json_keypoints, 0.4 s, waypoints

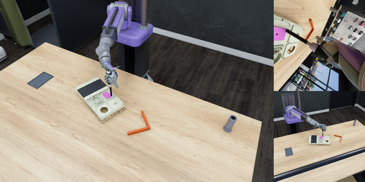R 729 346 185, 94 12 -32, -16 98 -11, 0, tips 65 96 79, 21 43 86, 5 36 82, -11 33 77, -28 41 73. Base. Camera 1405 922 1021, -62 -34 -71, -50 87 1
{"arm": {"points": [616.1, 332.0, 223.3, 730.5, 336.3, 185.9, 727.3, 355.9, 183.7], "thumb": [65.2, 95.8, 78.9], "index": [21.3, 42.8, 86.3], "middle": [5.3, 35.5, 81.5], "ring": [-10.9, 33.2, 77.1], "little": [-28.3, 40.8, 73.4]}, "base": [0.0, 0.0, 0.000]}

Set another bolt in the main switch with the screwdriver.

{"arm": {"points": [615.9, 331.7, 220.6, 730.5, 336.0, 184.1, 727.3, 355.6, 181.8], "thumb": [64.9, 95.9, 79.5], "index": [21.3, 41.0, 81.4], "middle": [5.3, 34.8, 75.8], "ring": [-10.9, 32.7, 72.6], "little": [-28.3, 40.5, 72.0]}}
